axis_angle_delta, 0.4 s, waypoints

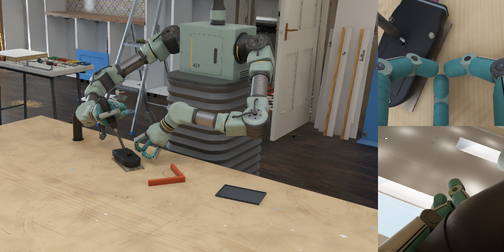R 530 -68 217, 19 94 28, -95 11 28, 24, tips 0 26 136, 12 12 156, -15 8 155. L 433 -53 38, 17 -64 -75, -90 -40 14, 8, tips 0 12 133, 10 -6 133, -10 -6 133. Base. Camera 1760 1157 689, -77 -57 -29, -60 80 3

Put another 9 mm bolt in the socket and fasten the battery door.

right position: 0.0 0.1 0.1; rotation: -0.49 -0.87 0.06 0.2; gripper: 2.8; thumb: 0.5 0.9 -0.8; index: 0.2 -0.4 -0.2; middle: 0.0 -0.4 0.0
left position: -0.1 -0.1 -0.1; gripper: 0.8; thumb: 0.0 0.0 0.0; index: 0.0 0.0 0.0; middle: 0.0 0.0 0.0
base: 0.0 0.0 0.0
